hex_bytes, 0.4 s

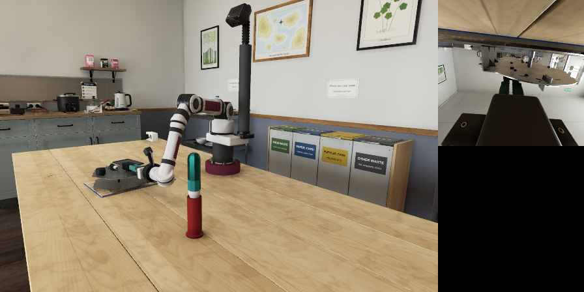R -344 301 1086, -67 8 74, -74 1 -67, 6. Camera 377, 0 19 98, 100 -1 0

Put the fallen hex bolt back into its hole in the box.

81A802801800800800F59
